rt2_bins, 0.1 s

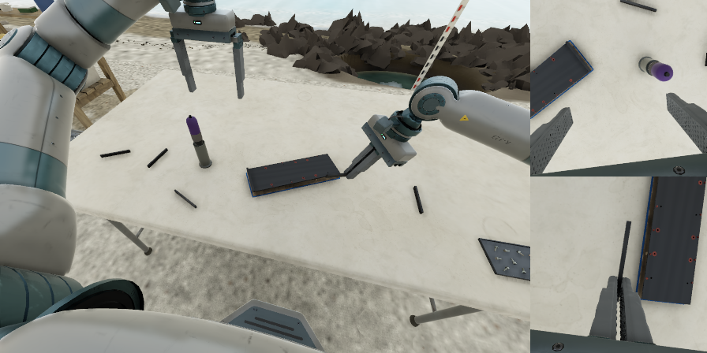R 571 -131 861, -1 31 -95, 87 48 15, 5. L 608 274 1049, 0 0 -100, 0 100 0, 128. Base. Head 14 50. Camera 130 19 1316, 62 16 -77, 24 -97 0

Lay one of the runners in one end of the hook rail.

0 130 135 129 133 137 106 255 128 128 128 128 128 128 0 128 128 128 128 128
